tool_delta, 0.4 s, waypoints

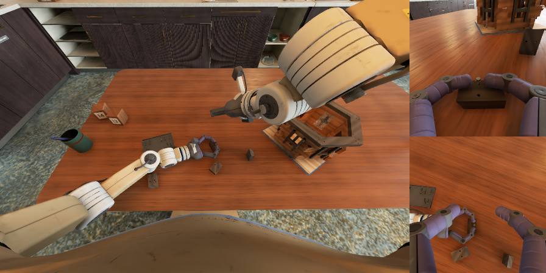R 64 312 327, -27 71 65, 92 0 39, 48, tips 0 -33 146, 0 32 146. L 58 549 340, 90 18 40, 41 0 -91, 14, tips 0 16 130, 0 -15 130. Base. Head 0 55. Camera 573, 0 82 57, 100 0 0

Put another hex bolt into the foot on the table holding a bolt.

R500500500500500500501t500500500i500501500 L511499484500499502499t500499500i500500500 E500500
